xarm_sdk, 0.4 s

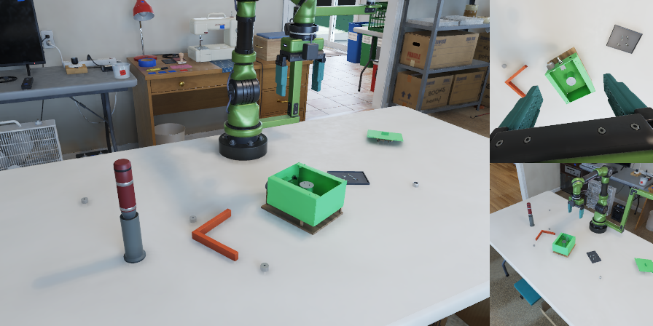R 331 -3 309, 0 0 -100, -2 100 0, 94. Camera 1163 -548 581, -81 39 -44, 43 90 1
arm.set_servo_cartesian([330.6, -2.7, 308.9, -179.8, -0.1, -178.9])
arm.set_gripper_position(850)

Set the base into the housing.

arm.set_servo_cartesian([338.0, 82.8, 316.5, -178.5, 0.1, -173.3])
arm.set_gripper_position(488)
